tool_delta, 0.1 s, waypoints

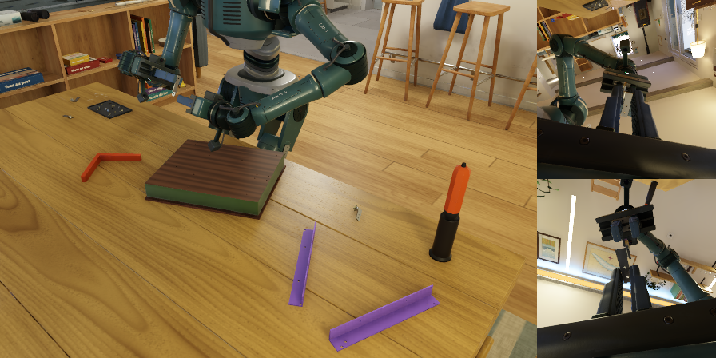R -252 409 1178, 75 0 -66, 57 50 65, 11. L -222 453 1133, -76 0 66, -57 -50 -66, 14. Base. Camera 661, 0 52 85, 100 0 0

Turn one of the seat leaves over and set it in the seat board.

R500500499499501499489 L500499523 B500500500
